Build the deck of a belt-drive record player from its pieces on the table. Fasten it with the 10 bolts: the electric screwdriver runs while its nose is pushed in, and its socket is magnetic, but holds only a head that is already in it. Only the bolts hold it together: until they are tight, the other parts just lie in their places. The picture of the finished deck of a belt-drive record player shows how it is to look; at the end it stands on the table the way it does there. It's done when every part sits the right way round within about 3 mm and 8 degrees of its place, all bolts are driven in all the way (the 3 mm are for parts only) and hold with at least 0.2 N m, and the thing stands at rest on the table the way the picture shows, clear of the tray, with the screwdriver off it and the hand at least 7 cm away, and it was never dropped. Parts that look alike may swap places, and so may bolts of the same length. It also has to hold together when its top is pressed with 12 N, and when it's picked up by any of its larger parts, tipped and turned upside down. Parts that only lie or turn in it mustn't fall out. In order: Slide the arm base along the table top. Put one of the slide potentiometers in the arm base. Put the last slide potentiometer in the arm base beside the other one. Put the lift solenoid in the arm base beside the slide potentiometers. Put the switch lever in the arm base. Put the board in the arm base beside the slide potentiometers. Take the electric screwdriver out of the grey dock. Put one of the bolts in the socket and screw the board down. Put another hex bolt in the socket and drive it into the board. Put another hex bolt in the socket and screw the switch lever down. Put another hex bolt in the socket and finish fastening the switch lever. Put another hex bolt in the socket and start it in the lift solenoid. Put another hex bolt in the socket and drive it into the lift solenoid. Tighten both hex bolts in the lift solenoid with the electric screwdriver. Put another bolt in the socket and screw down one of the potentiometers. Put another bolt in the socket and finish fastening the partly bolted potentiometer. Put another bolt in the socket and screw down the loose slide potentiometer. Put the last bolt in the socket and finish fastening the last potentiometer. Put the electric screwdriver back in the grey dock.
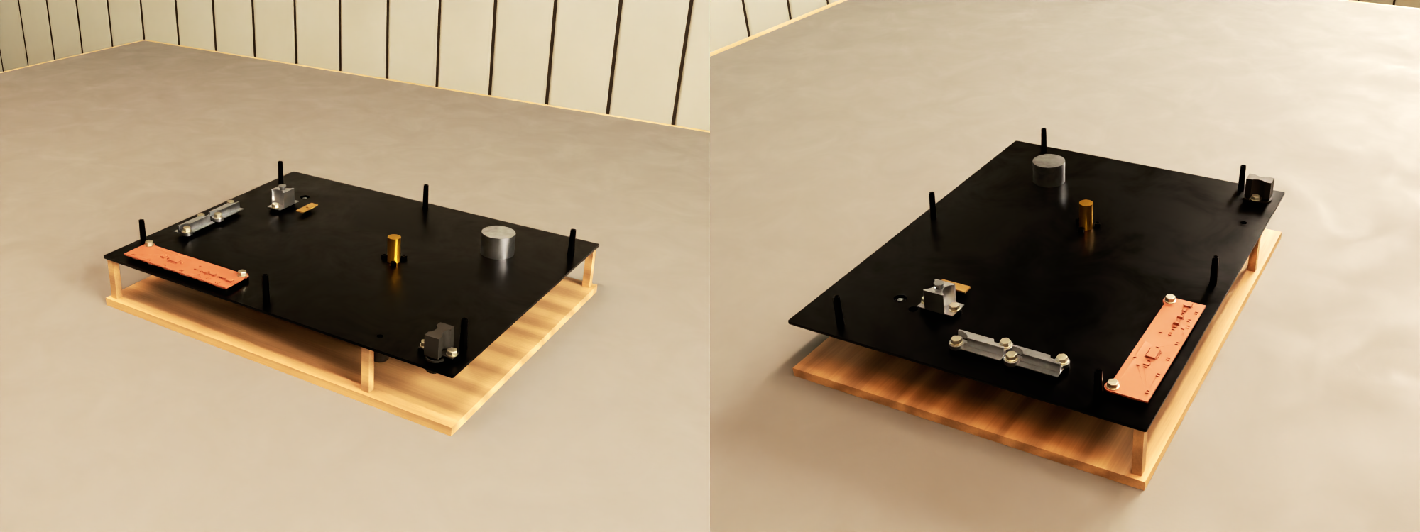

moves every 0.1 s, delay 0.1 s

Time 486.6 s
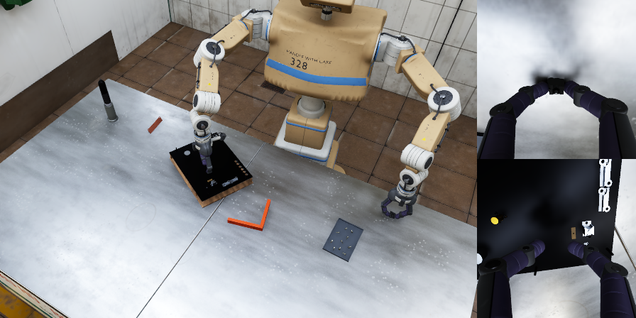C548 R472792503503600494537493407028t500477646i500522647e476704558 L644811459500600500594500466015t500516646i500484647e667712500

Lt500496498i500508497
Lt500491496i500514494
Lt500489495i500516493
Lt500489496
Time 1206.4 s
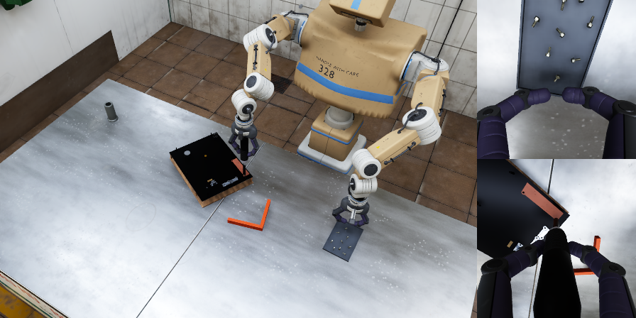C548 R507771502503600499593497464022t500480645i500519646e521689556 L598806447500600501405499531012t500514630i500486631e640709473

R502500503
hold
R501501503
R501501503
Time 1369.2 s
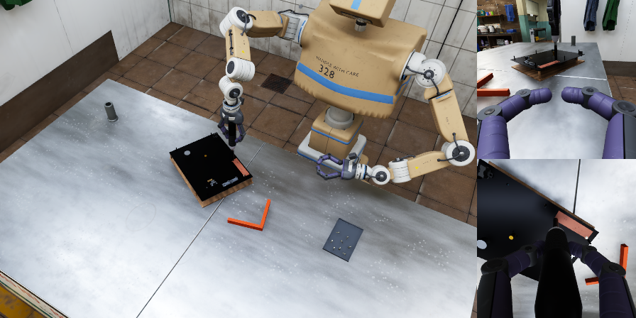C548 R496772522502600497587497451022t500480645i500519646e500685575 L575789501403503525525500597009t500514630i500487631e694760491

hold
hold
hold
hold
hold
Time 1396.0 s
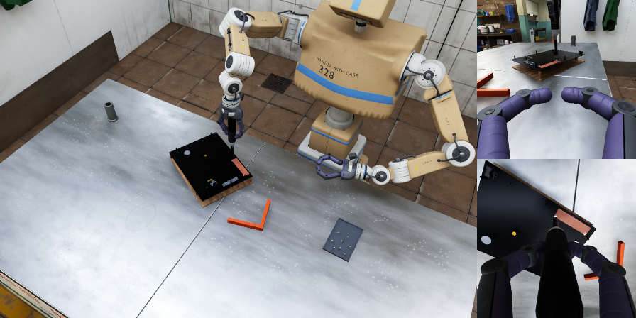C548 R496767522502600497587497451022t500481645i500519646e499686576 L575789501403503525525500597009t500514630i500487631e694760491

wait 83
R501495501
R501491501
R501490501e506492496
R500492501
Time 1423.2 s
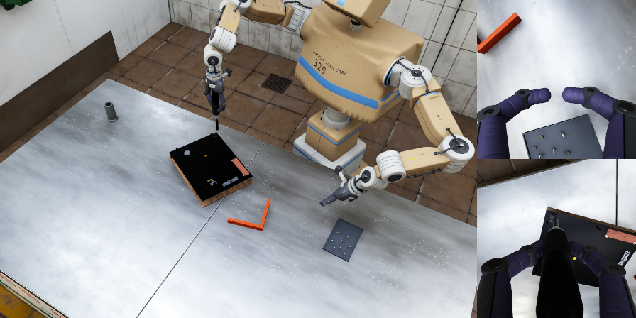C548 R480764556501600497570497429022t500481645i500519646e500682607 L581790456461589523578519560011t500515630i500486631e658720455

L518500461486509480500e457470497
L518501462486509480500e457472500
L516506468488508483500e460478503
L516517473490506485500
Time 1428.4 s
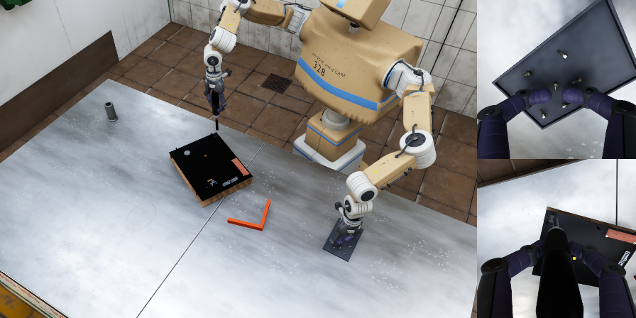C548 R480764556501600497570497429022t500481645i500519646e500684607 L593813432500600501591500541010t500514630i500487631e635718456

L500499501500501500500
hold
hold
hold
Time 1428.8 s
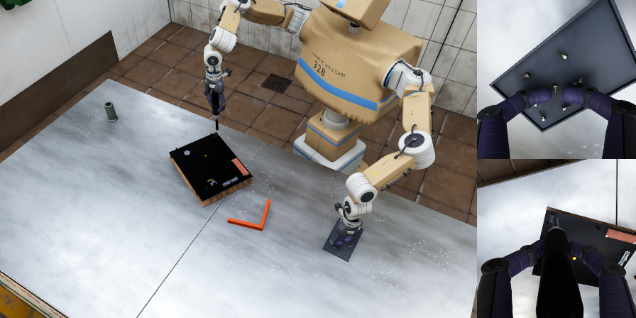C548 R480764556501600497570497429022t500481645i500519646e500684607 L593814431500600501592500540010t500514630i500487631e634718456

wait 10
L499498501
hold
hold
hold
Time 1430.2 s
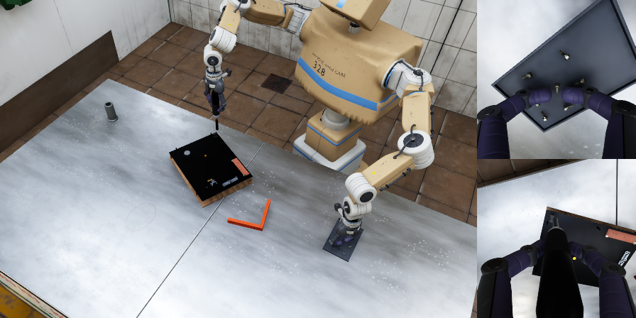C548 R480764556501600497570497429022t500481645i500519646e500684607 L593814431500600501592500540010t500514630i500487631e634718456

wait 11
L501499502
hold
L500500502
L500500501
L500501501
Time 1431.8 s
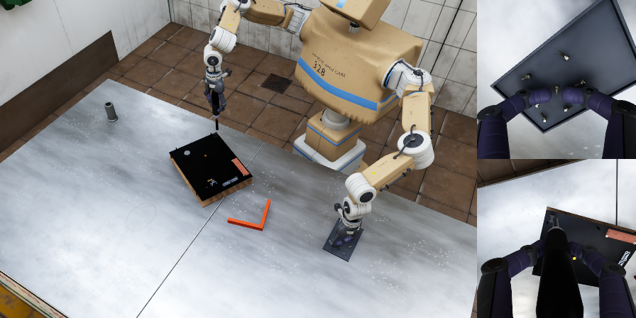C548 R480764556501600497570497429022t500481645i500519646e500684607 L593814431500600501592500540010t500514630i500487631e633718456

hold
L501500502
L501498502
hold
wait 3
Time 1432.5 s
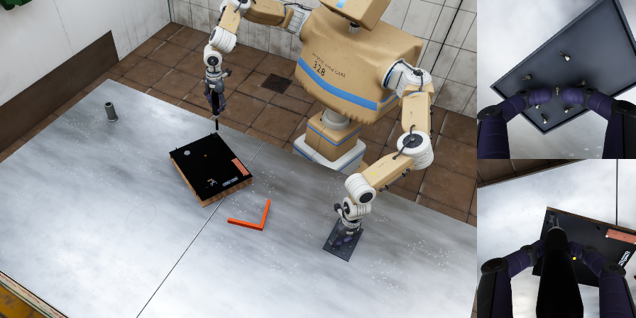C548 R480764556501600497570497429022t500481645i500519646e500684607 L593815431500600501592500540009t500513630i500487631e633718456

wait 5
Lt500496500i500505500
hold
Lt500496500i500505500
Lt500496500i500505500
Li500504500
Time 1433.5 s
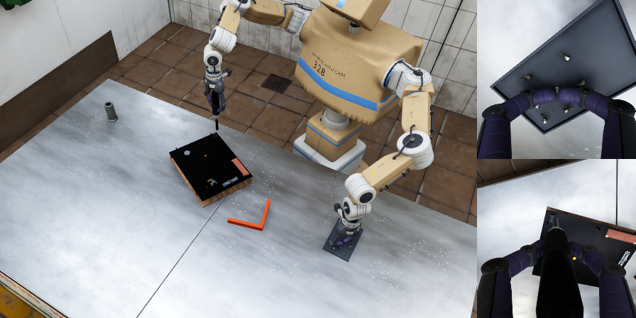C548 R480764556501600497570497429022t500481645i500519646e500684607 L593815431500600501592500540000t500509630i500493631e633718456

L501499501t500496500i500503500
L501497501t500500499i500502498
Li500503498
L501502502t500498498i500504497
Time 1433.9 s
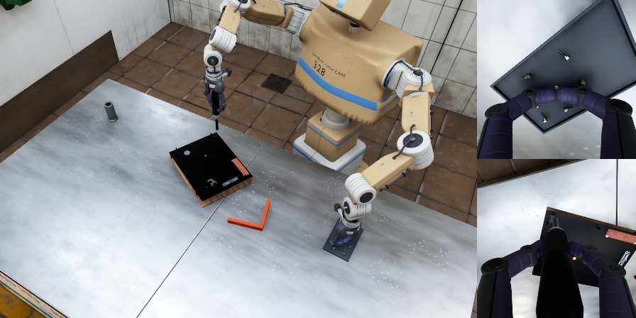C548 R480764556501600497570497429022t500481645i500519646e500684607 L593814431500600501592500540000t500508630i500494631e633718456

L501502502i500504499
Li500503499
hold
L501499502t500498499
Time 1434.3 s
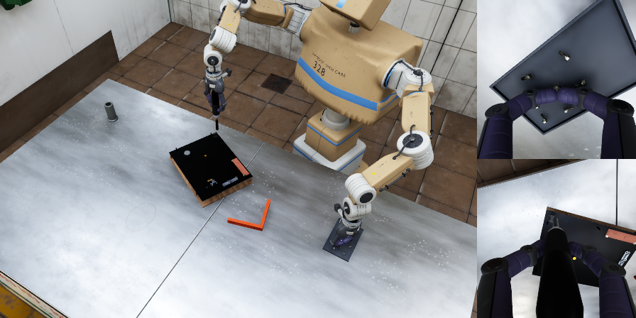C548 R480764557501600497570497429022t500481645i500519646e500684607 L593815431500600501592500540000t500508630i500494630e633719456

hold
hold
hold
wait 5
Le500525503
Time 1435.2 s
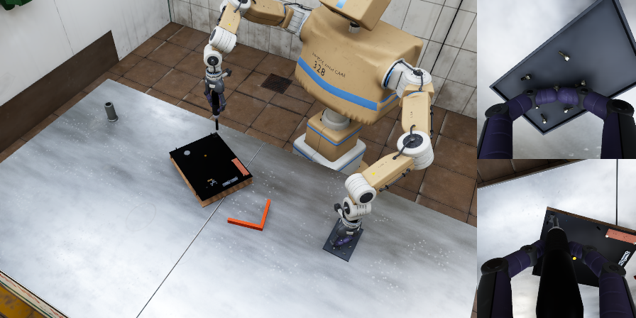C548 R480764556501600497570497429022t500481645i500519646e500684607 L593815431500600501592500540000t500508630i500494630e633719456

hold
L505500502
hold
L501494502t500496498i500506497
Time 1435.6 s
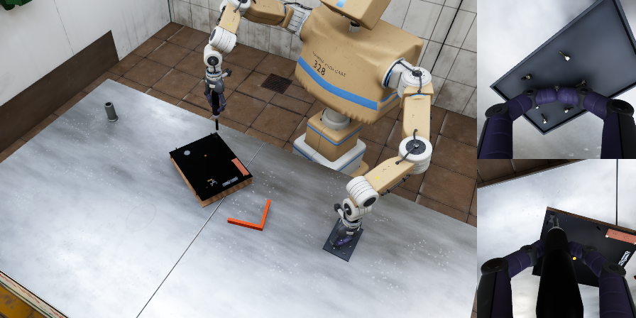C548 R480764556501600497570497429022t500481645i500519646e500683607 L593815431500600501592500540000t500508630i500494630e635725456

L501485502t500495497i500508495e498489498
L501478502
L501478502t500495497e498483499
L500484501
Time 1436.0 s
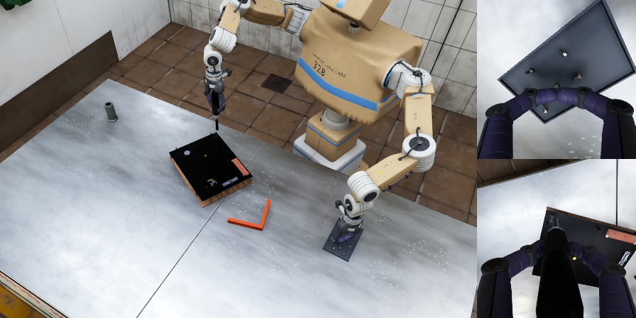C548 R480764556501600497570497429022t500481645i500519646e500683607 L593808431500600501592500540000t500508630i500494631e636719455

hold
L501498502500500499500
hold
hold
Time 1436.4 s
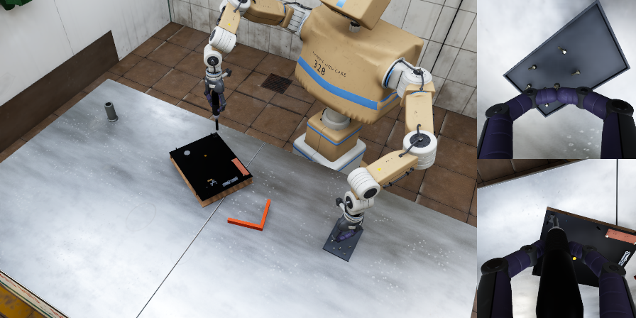C548 R480764556501600497570497429022t500481645i500519646e500683607 L593806431501600501592499540000t500508630i500494631e636717456

hold
hold
hold
hold
hold
hold
hold
hold
hold
Li500509495
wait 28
R502498501 L501495502
R505497499500498500500 L500487503500499500500e499490500
R508497498500497500500e505498495 L498481506501498501500
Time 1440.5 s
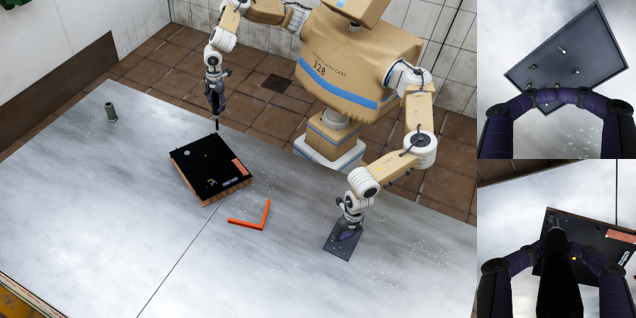C548 R481764556501600497571497430022t500481645i500519646e500684606 L592804432500600500591500541000t500508630i500495631e636716455

R509497498500496500500 L494479511503497502500
R510495497499496500500 L487480517506496504500e493486502
R511498496500495500500 L484490523510496504500
R511496495500495500500e507499492 L481495526511495506500e492498502
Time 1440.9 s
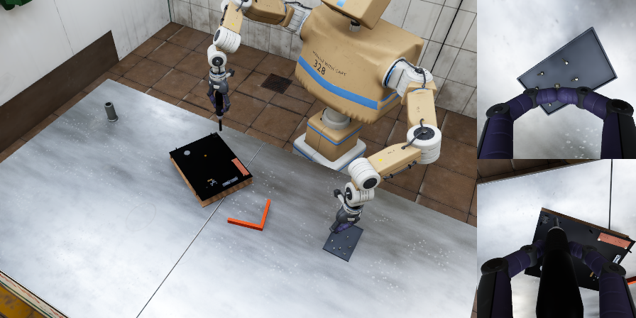C548 R485763554501600497575498434022t500481645i500519646e501680605 L588797438496600509589500545000t500508630i500495631e635710456

R514497494500494499500 L481499529512495507500
R515494493499494500500 L482497529512495507500
R516493493499494500500 L481496529512495507500
R516496494500494500500 L482497529511495507500
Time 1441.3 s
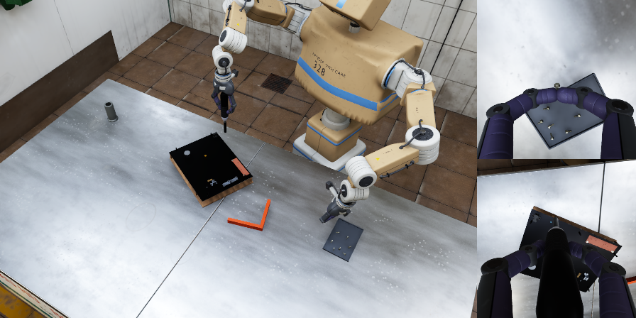C548 R490762551501600497581497441022t500481645i500519646e503680604 L579797450486596525585500552000t500508630i500495631e636713455

R516497493500494499500 L481497529511494508500t500496498i500506496
R515497493500494499500 L481498529511494508500t500497499i500505497
R515497494500494500500 L482499530511495508500
R515496494499493500500 L482500531511495509500t500497498
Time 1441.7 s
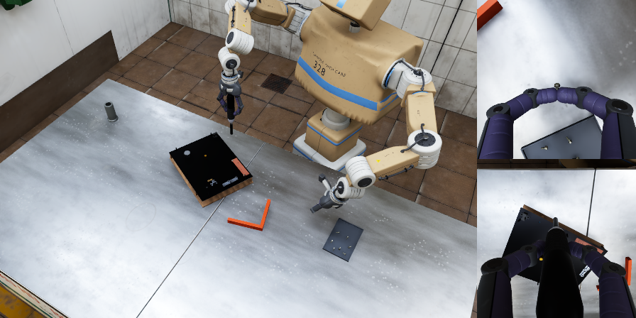C548 R496761547502600497586497448022t500481645i500519646e505679600 L571797462473589538581499559000t500507630i500495631e639718455

R515495493499493500500 L483499530511495509500
R515494494500494500500 L483498530511494509500
R514494495500494500500 L483498529510494510500
R514495495500494500500 L482499529510495510500
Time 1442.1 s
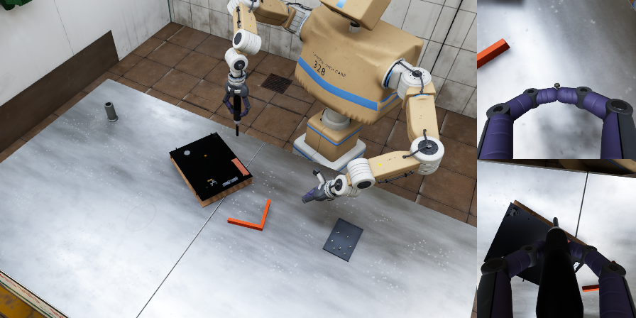C548 R502760544502600497590497457022t500481645i500519646e508678598 L563797475459578548576500565000t500507630i500495631e643725455

R514496494499494500500 L481500529510495510500
R514495494499494499500 L480500529509495510500
R514495495500494499500 L480499529509494510500
R514495495500494500500 L481498529509494510500e502519505
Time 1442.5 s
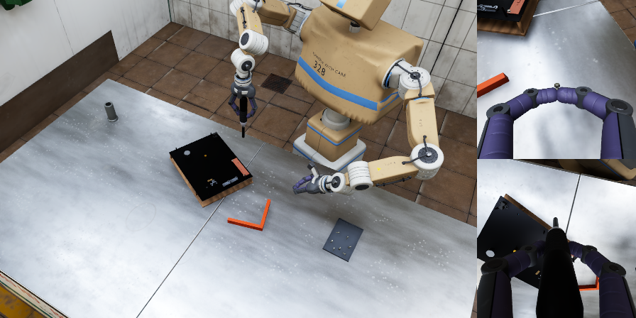C548 R508759540503600497594496465022t500481645i500519646e510677595 L555797487446564554571500570000t500507630i500495631e645734457

R515496493500493500500 L480499530509494510500
R515496493499494500500 L481500530509495510500
R515496494499494500500 L481500531509495511500
R514496495500494500500e511496492 L481499532508494512500
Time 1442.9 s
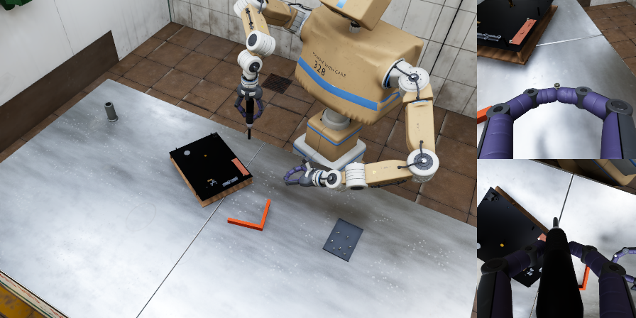C548 R514758537503600497597496474022t500481645i500519646e514677592 L546797500434548558566499575000t500507630i500495631e646743460

R514496494500494500500 L481499530508494511500
R514496494500495500500 L481499531508494511500
R513497495499496500500 L481499532508494512500
R511498496499497500500 L482498532507494512500
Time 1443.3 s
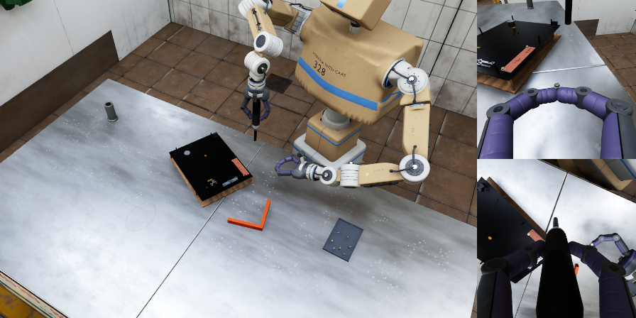C548 R520757534503600497598497481022t500481645i500519646e518675589 L538796513423530557559500580000t500507630i500495631e644755467

R510499496 L482500530507494511500e490526521
R510500496500498499500 L483501529507494511500
R510501496 L484500528506495511500
R509501497 L485499524505496510500
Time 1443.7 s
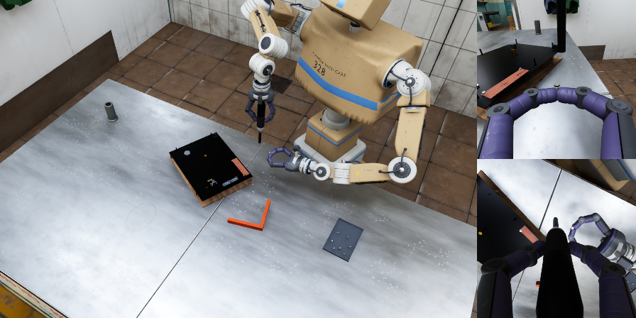C548 R524758531504600497599496484022t500481645i500519646e520676586 L530796525416511553553500585000t500507630i500495631e641766476

R507500498 L489500518503497507500
R507500499 L494500512502497504500
R507501499 L498499506
R506501499
